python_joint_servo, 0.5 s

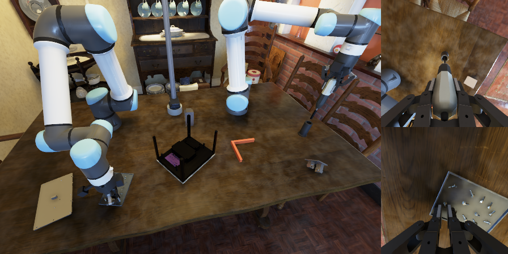R joints -4 20 118 138 89 -102, 571 -313 790, -1 3 -100, -99 -14 1, 10. L joints -60 -13 107 94 90 -132, 378 695 1067, 0 -1 -100, 95 30 0, 32. Camera 957 -89 1446, -74 15 -66, 20 98 0
right.servo_j([-0.067, 0.346, 2.065, 2.403, 1.545, -1.776])
right.gripper.move(0.010)
left.servo_j([-1.041, -0.218, 1.865, 1.643, 1.569, -2.302])
left.gripper.move(0.032)

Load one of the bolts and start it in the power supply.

right.servo_j([-0.067, 0.348, 2.067, 2.408, 1.545, -1.776])
right.gripper.move(0.000)
left.servo_j([-1.040, -0.219, 1.862, 1.639, 1.569, -2.302])
left.gripper.move(0.023)
